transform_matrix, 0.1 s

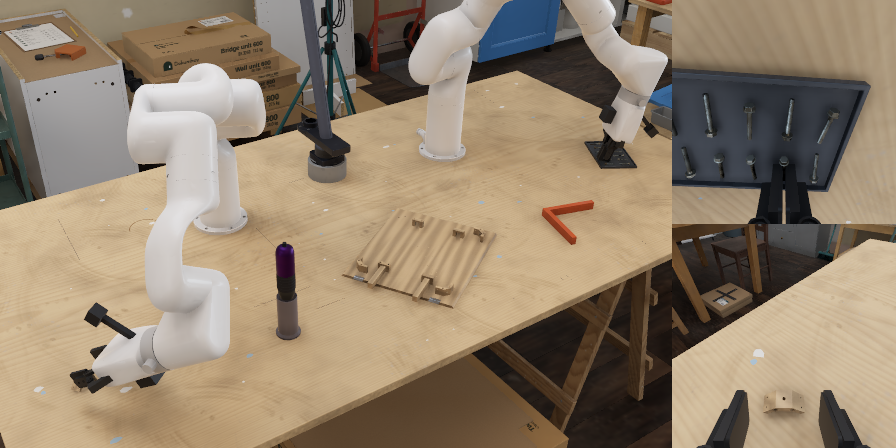R 447 -745 53, -67 -57 -48, -65 76 0, 54. L 337 657 31, -12 -23 -97, 89 -45 0, 2. Camera 1516 -924 983, -71 45 -54, 53 85 0
right matrix: -0.368 -0.648 -0.667 0.447 -0.315 0.762 -0.566 -0.745 0.875 0.002 -0.484 0.053; gripper: 0.054
left matrix: 0.434 0.894 -0.115 0.337 0.864 -0.449 -0.230 0.657 -0.257 0.000 -0.966 0.031; gripper: 0.002

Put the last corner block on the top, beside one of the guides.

right matrix: -0.368 -0.648 -0.667 0.444 -0.315 0.762 -0.566 -0.746 0.875 0.002 -0.484 0.051
left matrix: 0.434 0.894 -0.117 0.337 0.863 -0.449 -0.232 0.657 -0.260 0.000 -0.966 0.030; gripper: 0.000
